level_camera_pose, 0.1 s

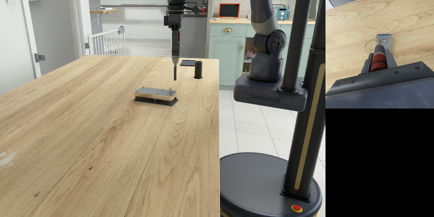R 49 195 1135, 0 100 0, -11 0 -99, 31. Base. Camera 429, 0 38 93, 100 0 0
R512549534500600500489500401031 B500500500

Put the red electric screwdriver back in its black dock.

R517547545500600501489501401000
